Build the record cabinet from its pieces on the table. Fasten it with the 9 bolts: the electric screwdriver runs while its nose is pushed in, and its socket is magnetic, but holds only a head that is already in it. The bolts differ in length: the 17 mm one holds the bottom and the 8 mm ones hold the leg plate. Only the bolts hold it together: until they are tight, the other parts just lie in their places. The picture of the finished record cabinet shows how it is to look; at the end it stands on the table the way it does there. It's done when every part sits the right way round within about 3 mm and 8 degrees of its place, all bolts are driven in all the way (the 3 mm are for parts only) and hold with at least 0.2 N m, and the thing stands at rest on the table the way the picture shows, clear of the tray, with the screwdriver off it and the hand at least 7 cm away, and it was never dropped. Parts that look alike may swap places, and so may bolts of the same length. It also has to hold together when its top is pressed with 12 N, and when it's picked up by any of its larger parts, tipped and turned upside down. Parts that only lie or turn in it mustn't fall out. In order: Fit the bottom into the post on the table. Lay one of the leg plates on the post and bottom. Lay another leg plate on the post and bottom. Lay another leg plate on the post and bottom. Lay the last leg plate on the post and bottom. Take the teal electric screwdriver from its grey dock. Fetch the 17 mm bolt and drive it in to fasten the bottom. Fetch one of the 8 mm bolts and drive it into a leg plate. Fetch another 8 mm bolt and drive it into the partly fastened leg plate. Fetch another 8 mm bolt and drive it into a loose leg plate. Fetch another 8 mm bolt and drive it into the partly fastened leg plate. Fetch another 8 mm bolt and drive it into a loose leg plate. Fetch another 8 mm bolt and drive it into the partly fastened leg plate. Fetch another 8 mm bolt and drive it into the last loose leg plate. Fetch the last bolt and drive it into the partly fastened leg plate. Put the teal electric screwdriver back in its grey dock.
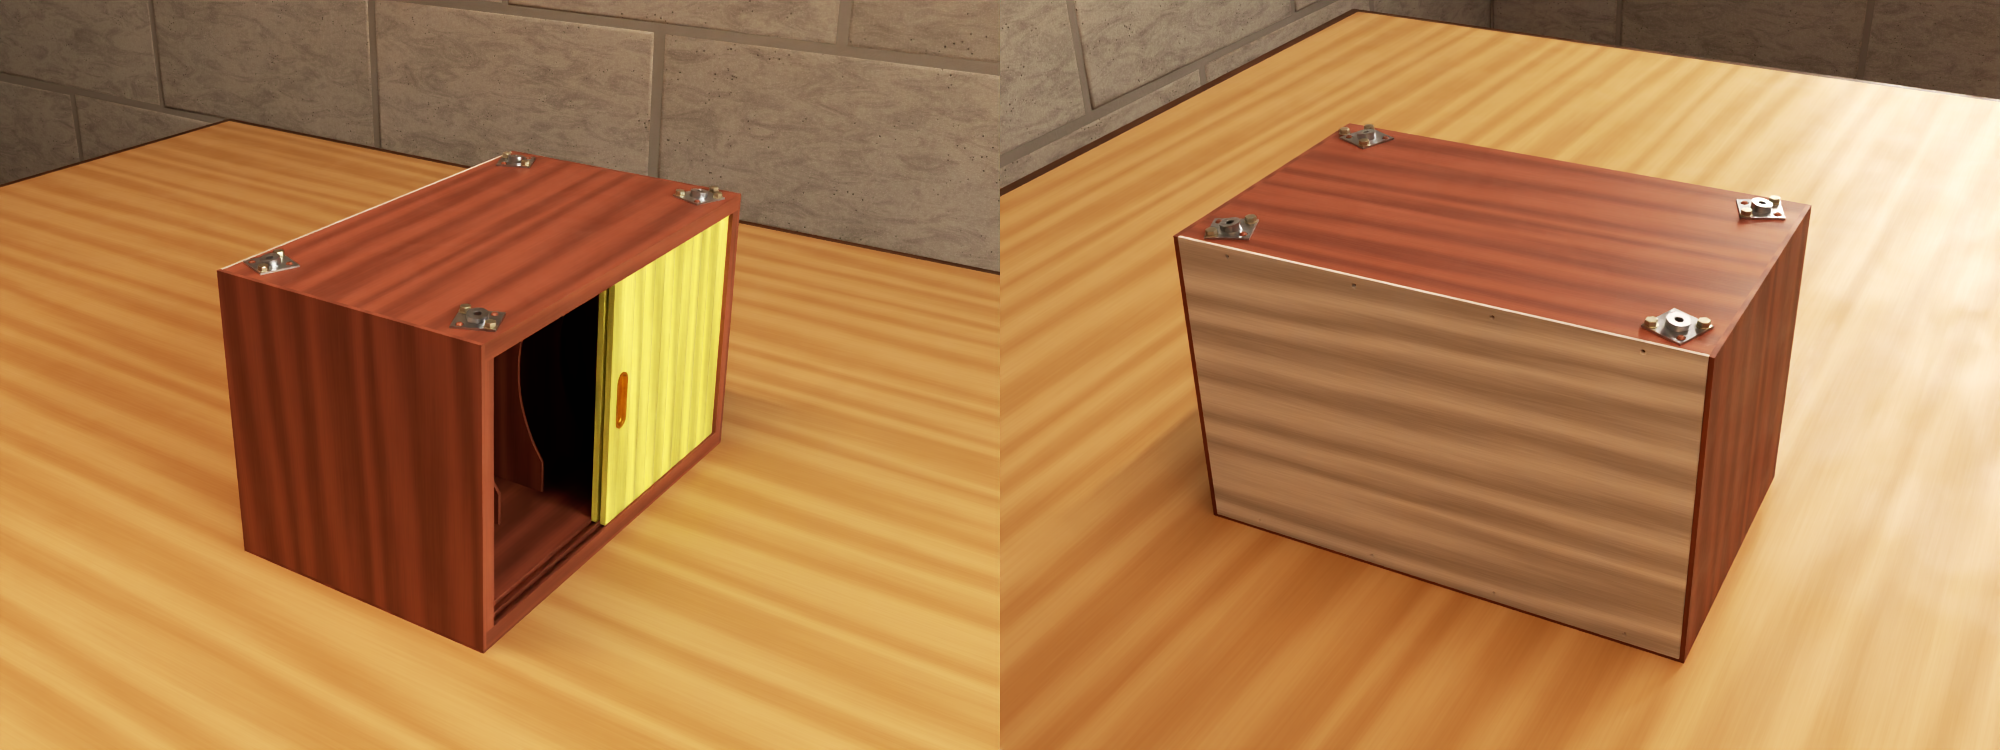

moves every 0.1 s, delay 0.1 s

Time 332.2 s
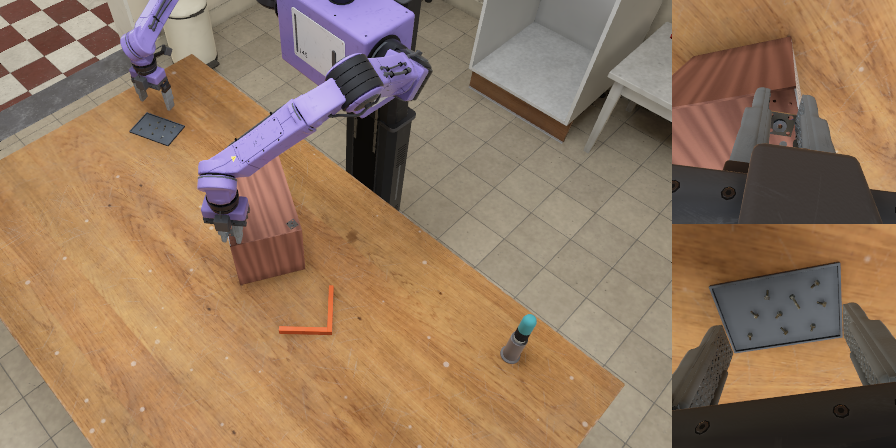C554 R360817594500600500591500460087e402732661 L438787446500600500400500510023e508691471

R501507491494486501497 L500511504
R502518486491479502497 L499517506500501500500
R503532483490476502497 L499519506
R502542484491477503497e490504487 L499518505
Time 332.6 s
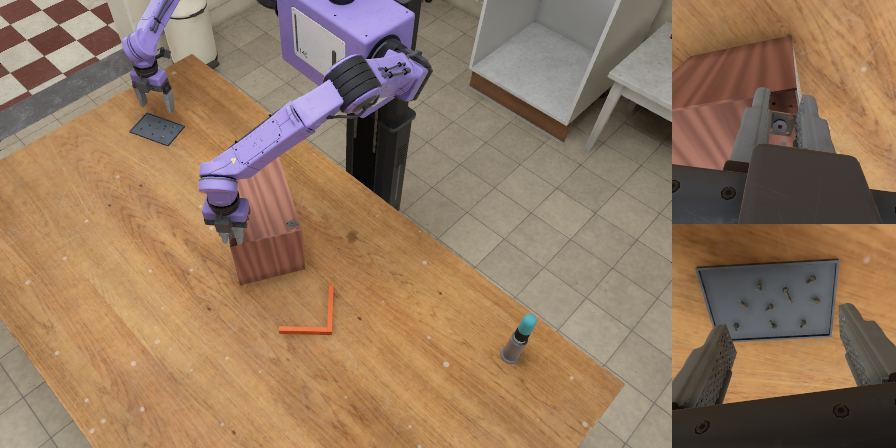C554 R361820591499600493597499475081e402732661 L438790447500600500401500510023e507692471

R501540488493483502497 L499514503
R501532492496490502497 L500510502
R501518496498495501497 L500506501
R501509498499498501497 L501504501
